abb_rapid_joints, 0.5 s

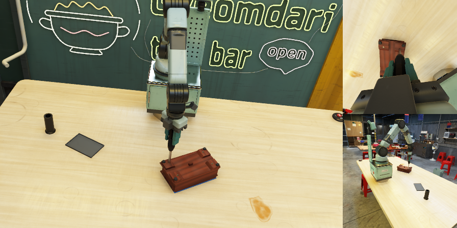R joints 1 32 7 111 -6 37 52, 448 6 970, 0 0 -100, -67 -74 0, 29. Camera 1511 -35 1917, -79 2 -61, -4 99 9
MoveAbsJ [1.4,32.1,7.5,111.3,-6.1,36.8,52.0], vmax, fine, tool0;
g_MoveTo 29.5;

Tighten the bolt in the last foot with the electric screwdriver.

MoveAbsJ [1.3,32.5,7.4,111.5,-6.2,36.1,52.1], vmax, fine, tool0;
g_MoveTo 0.0;
